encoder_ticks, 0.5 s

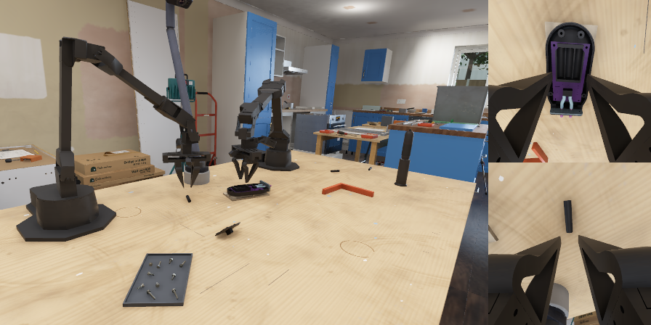R joints 80 6 119 0 56 -70, 118 -138 48, 0 0 -100, -49 -87 0, 22. L joints 70 28 80 -1 71 139, 229 21 64, 1 0 -100, -94 35 -1, 43. Camera 836 -689 337, -64 74 -23, 75 66 4
2959,2111,3399,2046,2680,1247,22,2840,2371,2959,2041,2860,3634,43

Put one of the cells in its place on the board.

2959,2111,3399,2046,2680,1247,22,2834,2361,2944,2041,2891,3627,25
